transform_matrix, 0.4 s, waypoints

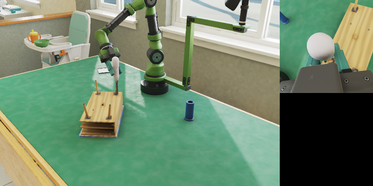R 315 47 205, 12 70 -70, 98 -18 -1, 33. Camera 1105 1139 717, -59 -68 -42, -76 66 0
matrix: 0.129 0.984 0.120 0.315 0.691 -0.176 0.701 0.047 0.711 -0.007 -0.703 0.205; gripper: 0.033

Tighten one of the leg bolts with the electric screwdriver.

matrix: 0.126 0.985 0.119 0.314 0.694 -0.173 0.699 0.047 0.709 -0.005 -0.706 0.198; gripper: 0.000
